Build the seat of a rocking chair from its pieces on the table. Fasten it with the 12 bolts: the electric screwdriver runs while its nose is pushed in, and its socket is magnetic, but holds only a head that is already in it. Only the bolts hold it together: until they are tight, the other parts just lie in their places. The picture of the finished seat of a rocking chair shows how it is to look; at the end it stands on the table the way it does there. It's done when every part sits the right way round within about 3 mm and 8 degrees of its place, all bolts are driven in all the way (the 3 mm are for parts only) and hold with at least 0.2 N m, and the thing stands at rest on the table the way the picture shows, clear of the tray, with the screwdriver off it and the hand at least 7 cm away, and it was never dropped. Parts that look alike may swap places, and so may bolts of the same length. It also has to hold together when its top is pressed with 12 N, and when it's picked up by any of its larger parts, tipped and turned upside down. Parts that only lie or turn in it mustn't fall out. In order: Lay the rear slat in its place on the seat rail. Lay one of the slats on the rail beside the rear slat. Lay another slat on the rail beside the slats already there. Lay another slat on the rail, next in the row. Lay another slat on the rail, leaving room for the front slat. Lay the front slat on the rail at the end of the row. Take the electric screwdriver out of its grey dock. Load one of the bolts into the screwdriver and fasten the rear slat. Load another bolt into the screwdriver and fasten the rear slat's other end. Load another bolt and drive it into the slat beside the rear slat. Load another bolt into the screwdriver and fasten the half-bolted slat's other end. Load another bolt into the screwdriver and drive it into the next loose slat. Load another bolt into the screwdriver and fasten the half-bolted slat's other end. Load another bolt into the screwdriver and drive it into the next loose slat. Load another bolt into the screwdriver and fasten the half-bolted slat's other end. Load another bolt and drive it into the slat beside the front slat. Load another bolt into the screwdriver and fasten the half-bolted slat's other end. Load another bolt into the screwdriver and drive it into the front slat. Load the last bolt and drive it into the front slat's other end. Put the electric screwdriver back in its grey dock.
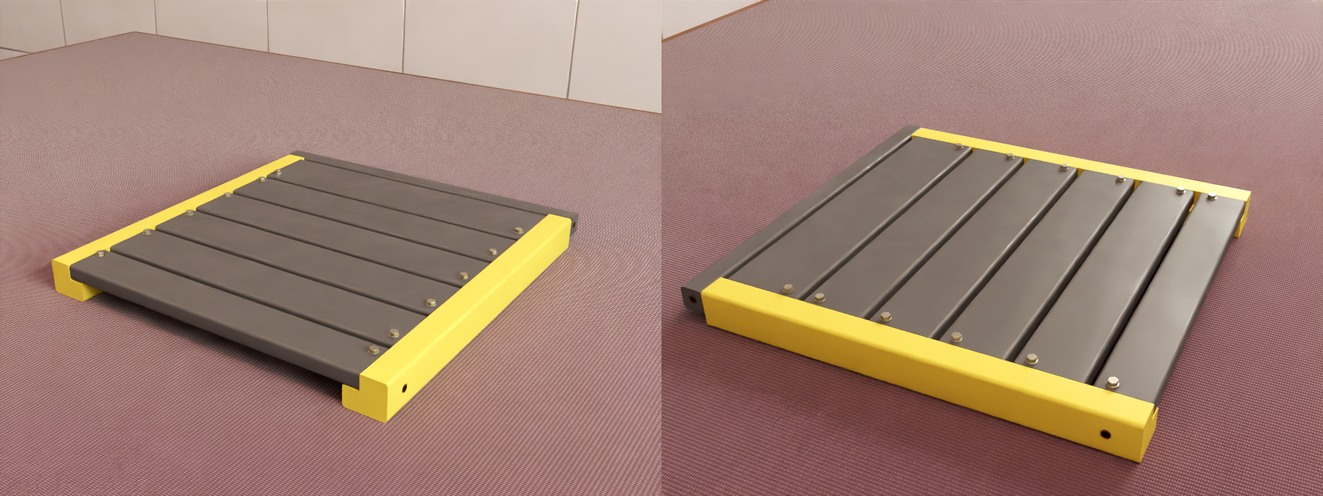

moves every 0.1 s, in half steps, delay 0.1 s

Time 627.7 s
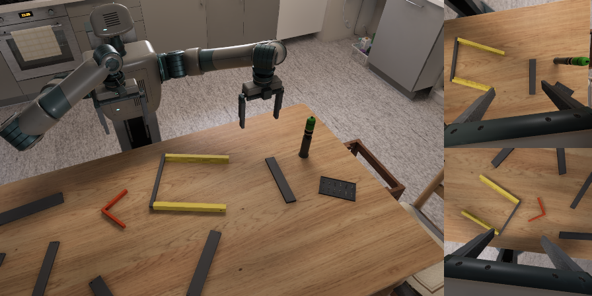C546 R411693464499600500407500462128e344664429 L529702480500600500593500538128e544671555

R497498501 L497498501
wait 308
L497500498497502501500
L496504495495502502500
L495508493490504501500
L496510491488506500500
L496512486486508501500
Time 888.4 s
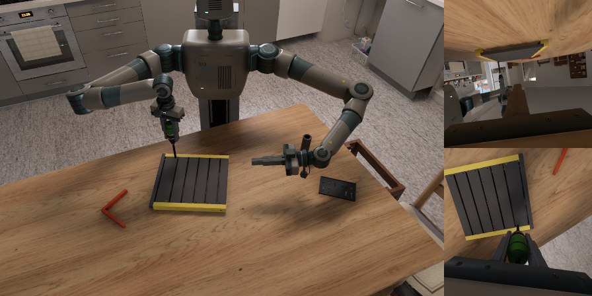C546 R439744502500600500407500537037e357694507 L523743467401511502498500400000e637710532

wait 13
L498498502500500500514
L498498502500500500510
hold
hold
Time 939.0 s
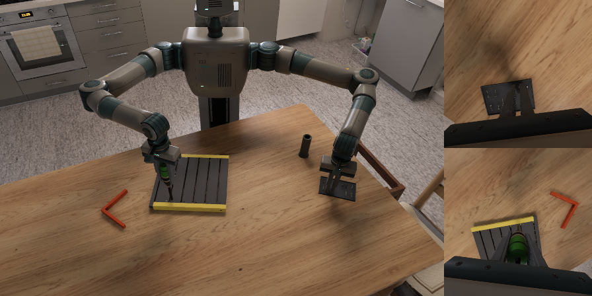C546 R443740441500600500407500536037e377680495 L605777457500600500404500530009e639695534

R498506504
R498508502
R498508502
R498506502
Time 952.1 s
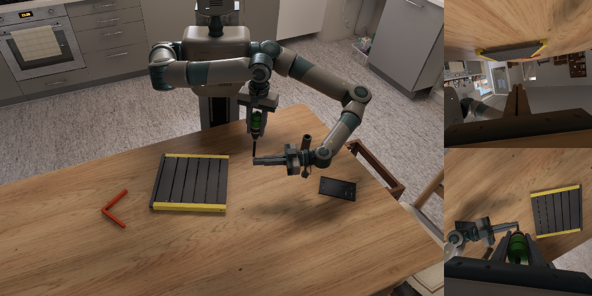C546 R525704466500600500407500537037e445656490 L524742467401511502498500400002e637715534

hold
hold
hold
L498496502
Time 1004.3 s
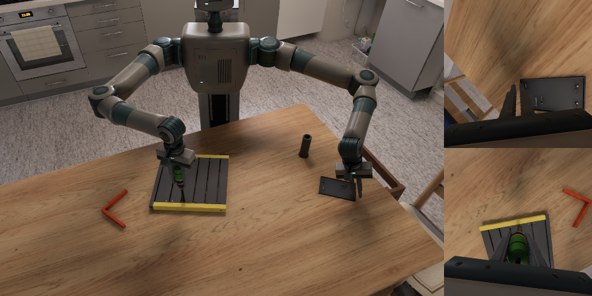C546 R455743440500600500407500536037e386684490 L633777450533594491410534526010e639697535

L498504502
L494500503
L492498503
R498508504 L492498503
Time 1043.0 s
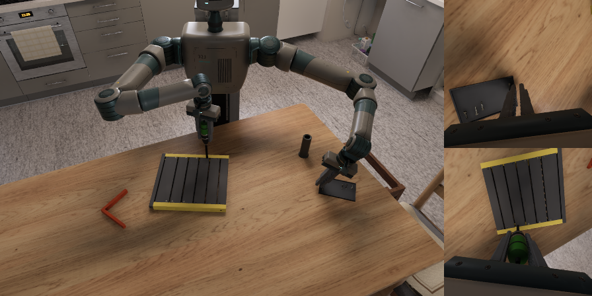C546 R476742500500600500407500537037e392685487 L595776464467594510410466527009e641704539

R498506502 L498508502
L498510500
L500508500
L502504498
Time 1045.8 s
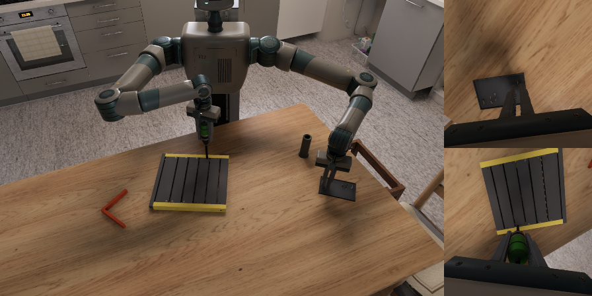C546 R476743500500600500407500537037e392686487 L602777463500600500404500529009e641702539

hold
hold
hold
hold
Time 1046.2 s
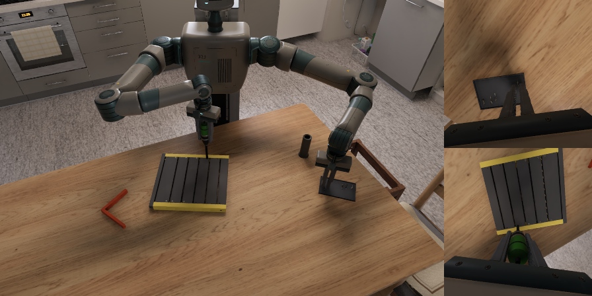C546 R476743500500600500407500537037e392686487 L602777463500600500404500529009e641702539

hold
hold
hold
hold
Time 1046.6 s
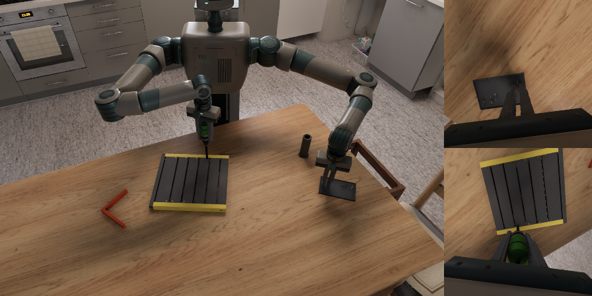C546 R476743500500600500407500537037e392686487 L602777463500600500404500529009e641702539

R498506504
hold
hold
R498506502
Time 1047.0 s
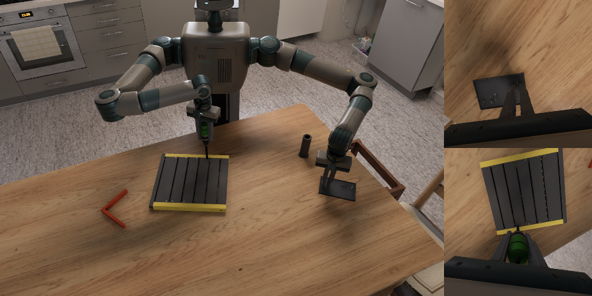C546 R476744500500600500407500536037e392686487 L602777463500600500404500529009e641702539

hold
L500504500
L498508500
L498512500
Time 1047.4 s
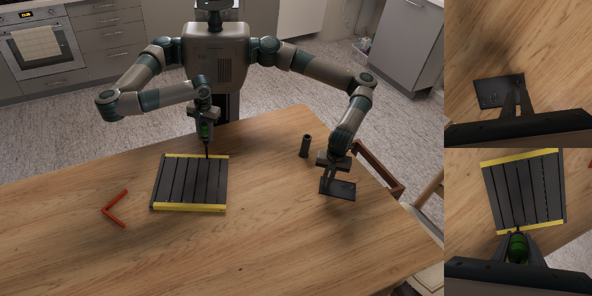C546 R476744500500600500407500536037e392686487 L602777463500600500404500529009e640703539

R498508502 L498510500
L500510500
L500508500
hold
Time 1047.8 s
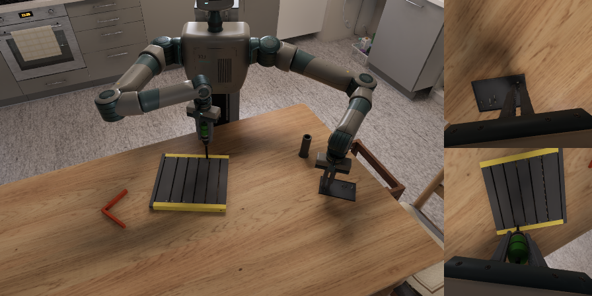C546 R476744500500600500407500536037e392686487 L602779463500600500404500529009e640704538

L498502502
hold
hold
L498498502
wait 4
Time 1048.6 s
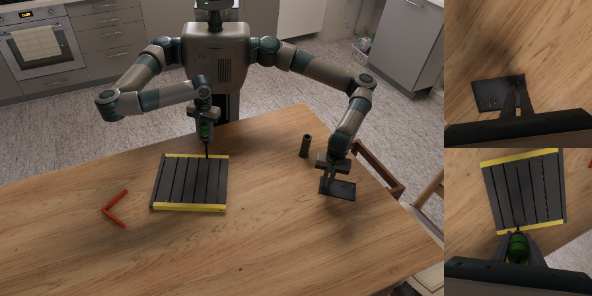C546 R476744500500600500407500537037e392686487 L602780463500600500404500529009e640704539

hold
hold
hold
L498498502500500500491
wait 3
L498492500
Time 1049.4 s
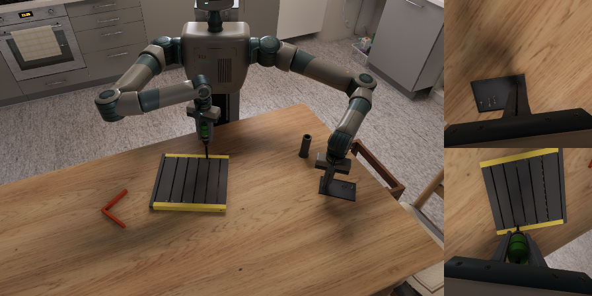C546 R476744500500600500407500537037e392686487 L602780463500600500404500529002e640704539

L496474500500502502500
L488452501497506506500
L460436502494518519500
L429432505488530535500
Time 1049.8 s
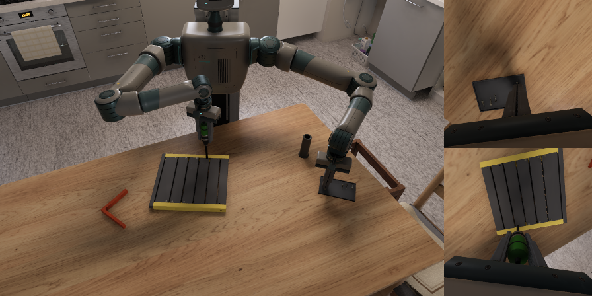C546 R476744500500600500407500537037e392686487 L601775463498600499405498531002e641702540

L403444504485540547500
L391460503482546554500
L385468504482548556500
L381468506480548558500
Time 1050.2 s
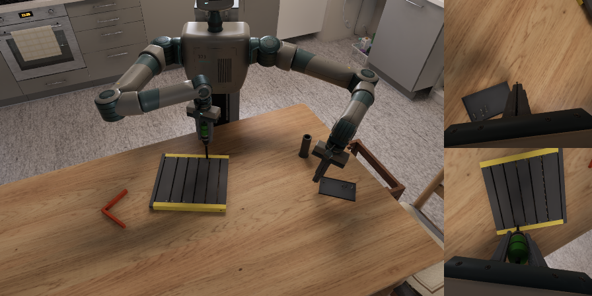C546 R476744500500600500407500537037e392686487 L585766463471596495418478553002e643702543

L381464508476546558500
L382462510474544560500
L387462508470542559500
L387462506466540559500e492536499
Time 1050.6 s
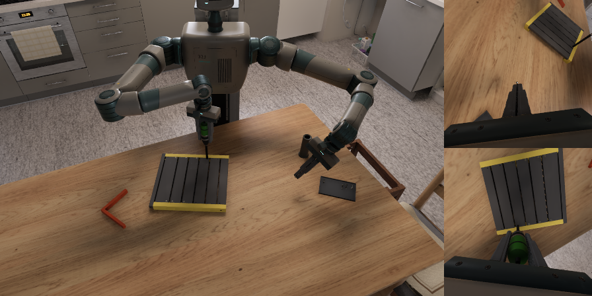C546 R476744500500600500407500537037e392686487 L565760465439579495447464576002e643706545

L389460503462536558500
L389460503458530558500
L391458503456528558500
L393460507456526558500
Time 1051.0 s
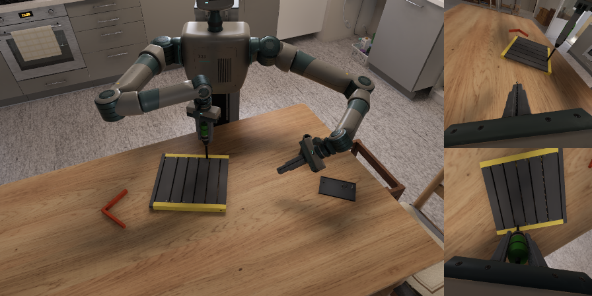C546 R476744500500600500407500537037e392686487 L546754465415553496477470593002e640715544

R498506502 L397460507456524556500
L405460508458522554500
L427460507465516545500
L451466505475512532500
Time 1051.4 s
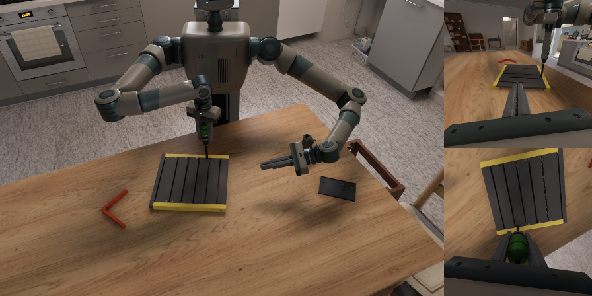C546 R476744500500600500407500537037e392686487 L529747466402522500498491600002e633729541

L473476505486506519500
hold
hold
hold
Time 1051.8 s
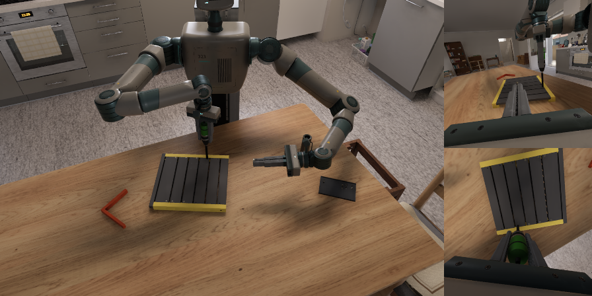C546 R476744500500600500407500537037e392686487 L524744467401511502502500600002e631733541

hold
R498508502
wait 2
R498502502 L498498500
R498490502
R500472502 L498496500
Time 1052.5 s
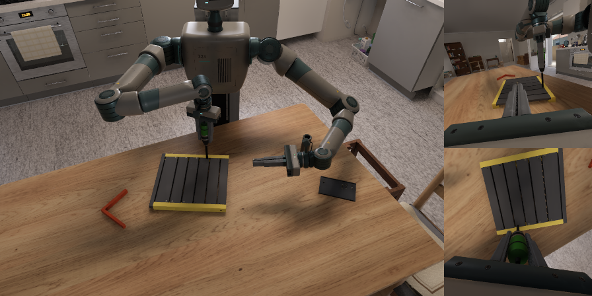C546 R476743500500600500407500537037e392686487 L524744467401511502502500600002e631734540

R500454500 L498494500
R515436489
R541424472 L500494504
R567422455 L500494504
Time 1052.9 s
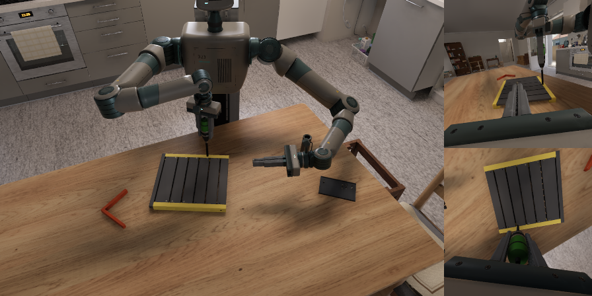C546 R478734498500600500407500537037e395680487 L524743466401511502502500600002e631733540

R586424445e582432488
R593426439e585420495 L498496502
R593428437
R593428435 L496494504
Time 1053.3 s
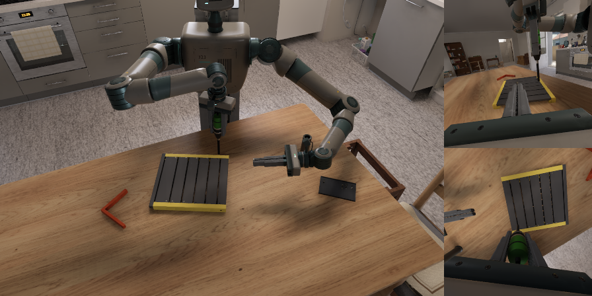C546 R494722487500600501407499537037e410667485 L524743466401511502502499600002e631733540

R597428432
R599428432e608440509
R599426432e611428519
R595430435
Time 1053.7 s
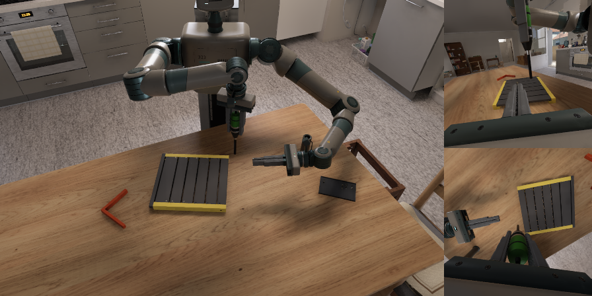C546 R511710475499600502407499537037e429657486 L524742466401511502502500600002e631733540

R588440443
R569464457 L498498502
R539492474
R513510489
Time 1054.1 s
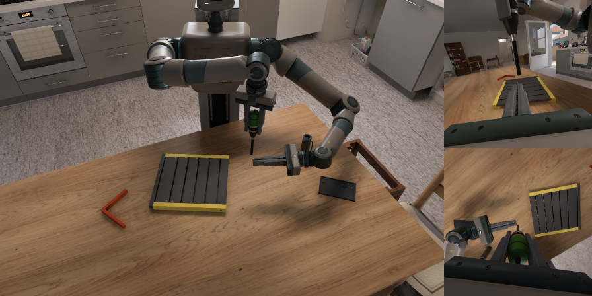C546 R524703467500600501407499536037e444653489 L524742466401511502502500600002e631733540

R498512500
R496508504
hold
hold
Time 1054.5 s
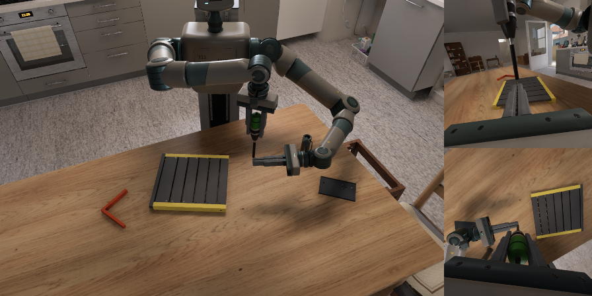C546 R524705467500600500407500536037e444654489 L524742466401511502502500600002e631733540

hold
hold
L498496502
hold
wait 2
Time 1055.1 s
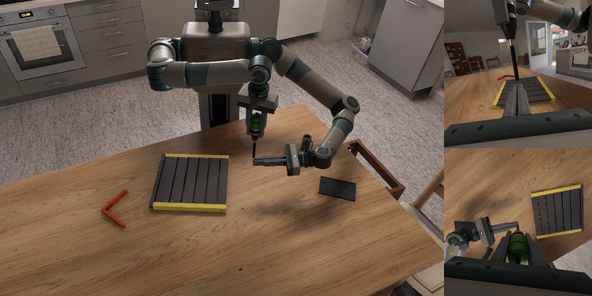C546 R525705467500600500407500537037e444654489 L524742466401511502502500600002e631733540

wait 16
L498496504
L498494504
L498492504
L498490504
L498488504
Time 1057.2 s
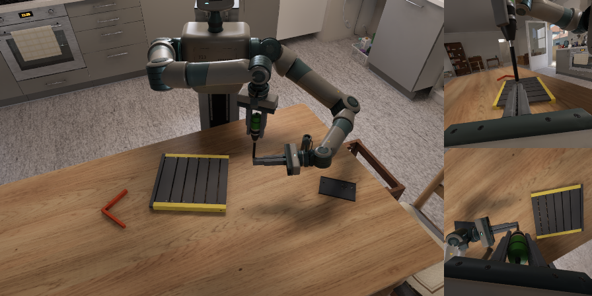C546 R525705467500600500407500537037e444654489 L524741467401511502502500600002e631733540

L498488504
L498486502
L498482502
L498482504
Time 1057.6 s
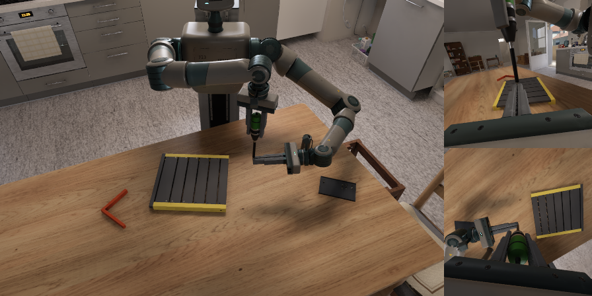C546 R525705466500600500407500537037e444654489 L524740467401512502502499600002e632732540

L498482504
hold
L496486504
hold
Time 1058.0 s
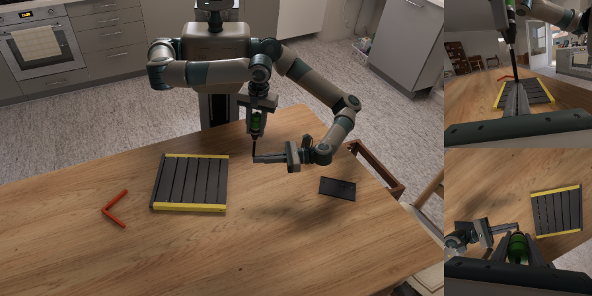C546 R524704466500600501407499537037e444653489 L524739467401512502502500600002e632731540

hold
L498494502
L498496502
L498502502
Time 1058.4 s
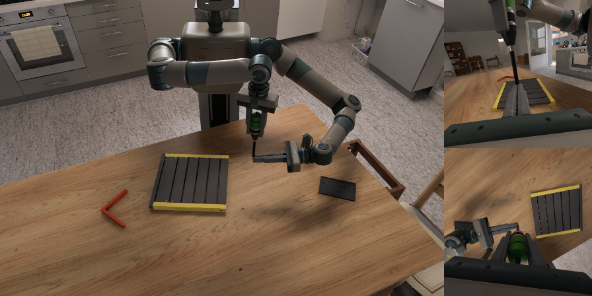C546 R524704466500600501407500537037e444654489 L524738467401511502502499600001e632731540

L498504502
L498504502
hold
hold
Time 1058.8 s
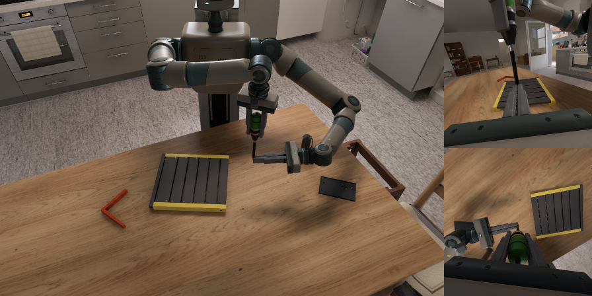C546 R525705466500600500407500537037e444654489 L524739467401511502502500600001e632732540

hold
hold
hold
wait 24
L498500502498500500514
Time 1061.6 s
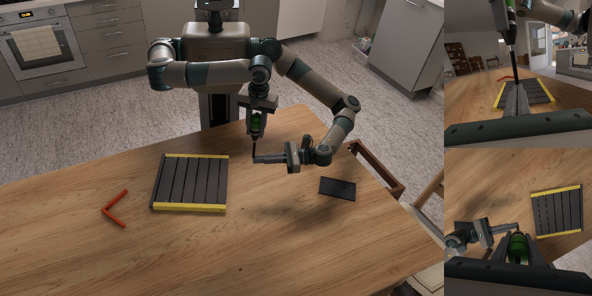C546 R525705466500600500407500537037e444654489 L524739467401511502502500600001e632732540

L498500502498500500509
hold
hold
L512500503502500498500e506488501
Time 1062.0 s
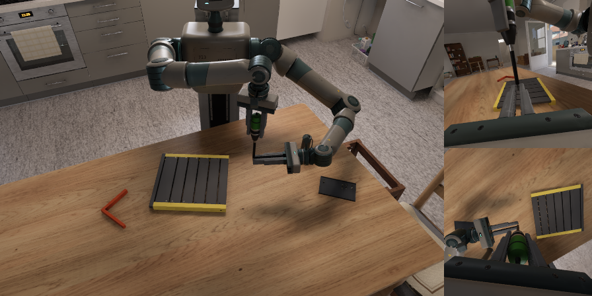C546 R525705467500600500407500536037e444654489 L524740467401511502502500600010e632732540

L536502502505500494500
R486500499 L566512501516496486500
R467510491 L592526501533488471500
R438520478 L604536507546484459500
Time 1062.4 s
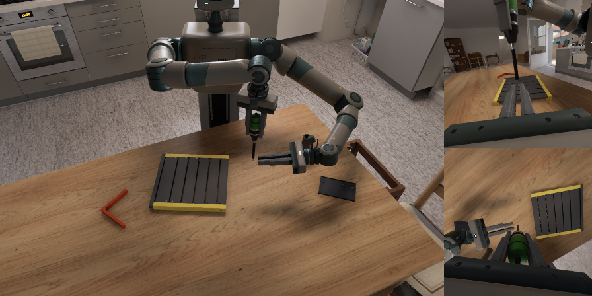C546 R523706466500600500407500536037e442655488 L534742467402518501499491600010e636726543

R409526465 L605542511553482449500
R392532457 L605544515556480447500
R384540456 L605544515556476445500
R386544458 L609544513556474445500
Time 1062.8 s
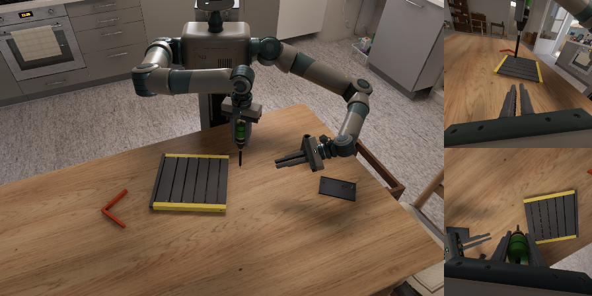C546 R506712459501600500407501537037e426659486 L552750468411547500481462591010e643712548

R388544456e412530497 L611542513554470445500
R388542454 L611540511550466445500
R386540452 L607540513546460444500
R384540454 L605540515542458444500
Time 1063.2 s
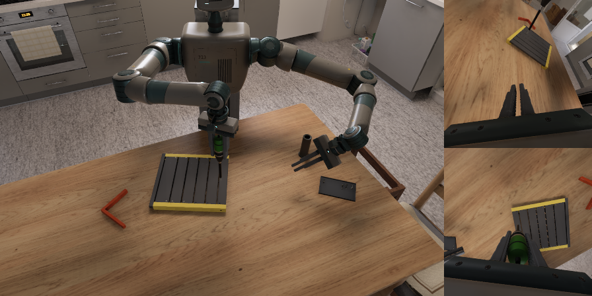C546 R487720450501600500407500536037e410665486 L572757470430572503450448569010e645705549

R382540452 L609540517540456444500
R396544457 L613544518538454446500
R421554464 L613550518536454445500
R452552477 L593558516529462455500
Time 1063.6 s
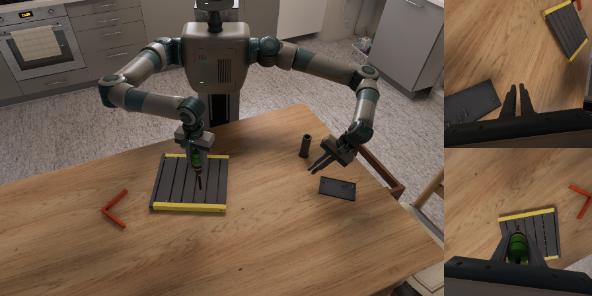C546 R469729442501600501407500537037e397671487 L591765473456589507419457539010e646701550

R477542490 L559562512517476470500e493504485
R490526497 L525552509510490485500
L505530507
R498502504
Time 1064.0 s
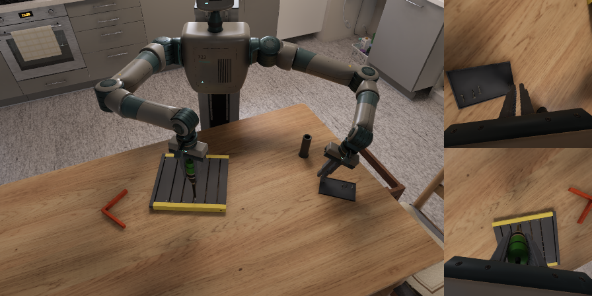C546 R466735441500600501407500536037e395675487 L599775474467594511410465527010e645702549

hold
hold
hold
hold
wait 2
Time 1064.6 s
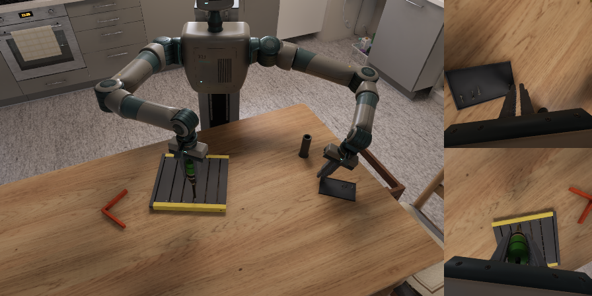C546 R466736441500600500407500537037e395675487 L599775474467594511410465527010e645702549

hold
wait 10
R500502498
R500504496
R500506496 L500498502
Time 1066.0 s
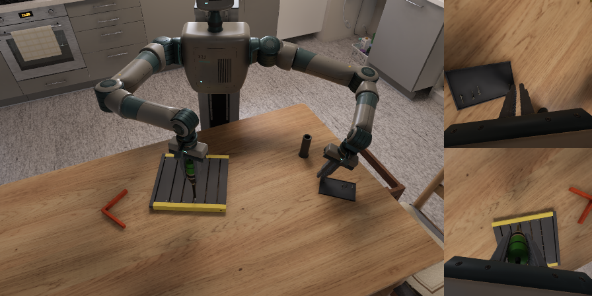C546 R467736440500600500407500537037e395675487 L599775474467594511410465527010e645702549

R498506498
R498506502
R498508504
R498508504
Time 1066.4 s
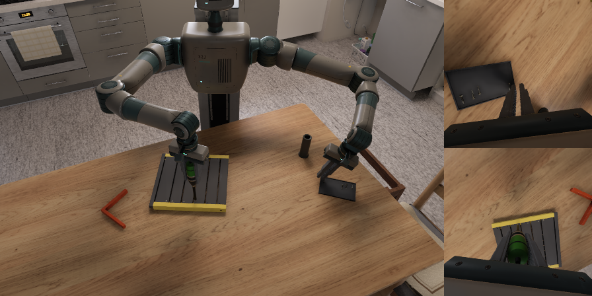C546 R467738440500600500407500537037e396676487 L599775474467594511410465527010e645702549

R498508502
R498506502
R498506502
R498506504
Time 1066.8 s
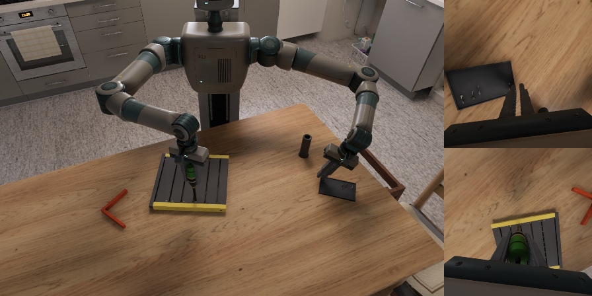C546 R467740440500600501407500537037e395677487 L599775474467594511410465527010e645702549

R498508504
R498508502
R498506502
hold
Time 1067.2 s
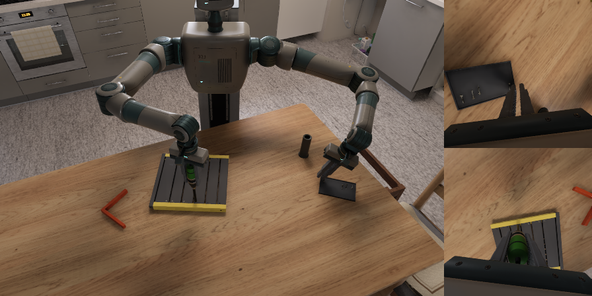C546 R467741440501600500407500537037e395678487 L599775475467594511410465527010e645702549

R498506502 L498498502
hold
hold
hold
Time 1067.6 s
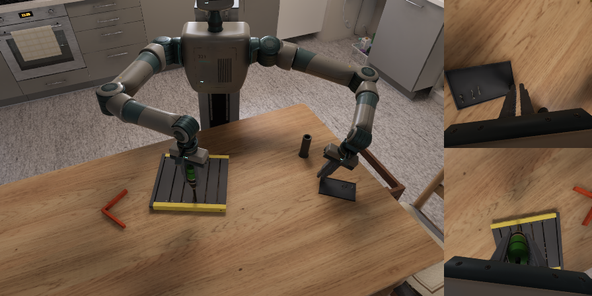C546 R467741440501600500407500537037e395678487 L599775475467594511410465527010e645702549

Re508526497
R498506502
R500508502
R500506504
